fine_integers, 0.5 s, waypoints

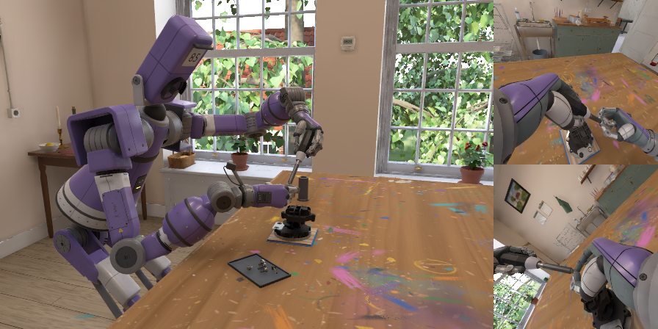R 549 27 927, 27 96 -10, 96 -27 0, 0, tips 17 40 106, 19 54 107, 7 45 63, -10 43 56. L 568 104 1023, -16 -60 -78, -99 13 10, 23, tips 15 -28 124, 24 -68 126, 6 -64 125, -10 -43 56. Base. Camera 816 -1068 1256, -34 91 -22, 94 34 -1
54885,2748,92678,-14865,-11315,-13488,0,1702,3962,10566,1897,5374,10689,658,4481,6292,-1018,4298,5561,56843,10436,102306,17062,-18780,4765,2254,1485,-2821,12443,2424,-6763,12558,628,-6388,12537,-1015,-4270,5566,0,0,0

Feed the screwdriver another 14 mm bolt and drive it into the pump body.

54867,2783,92735,-14858,-11319,-13493,0,1729,4357,10386,1993,4809,10296,658,4487,6290,-1014,4214,5623,56419,8724,103424,17920,-19830,3776,716,1707,-4650,11926,2180,-5368,12159,646,-5888,12341,-1013,-4273,5559,-10,21,3
